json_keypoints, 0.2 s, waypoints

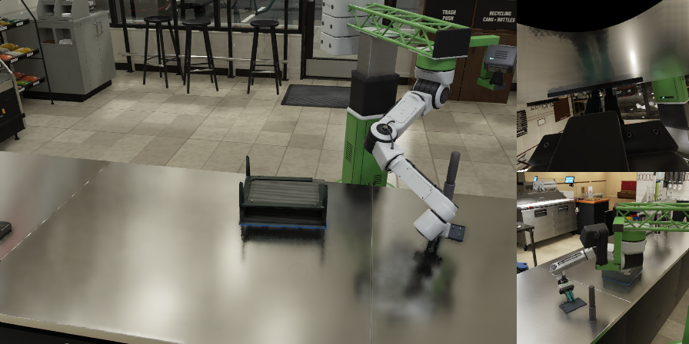R 682 -150 21, -56 64 -52, -75 -66 0, 11. Base. Camera 1852 -1168 965, -85 26 -45, 30 95 -1
{"arm": {"points": [748.8, -227.2, 84.1, 693.1, -140.2, 21.2, 669.9, -160.5, 21.2]}, "base": [0.0, 0.0, 0.000]}

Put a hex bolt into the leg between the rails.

{"arm": {"points": [748.7, -226.5, 82.8, 689.1, -143.4, 19.2, 674.1, -156.6, 19.2]}, "base": [-0.2, -0.3, 0.000]}
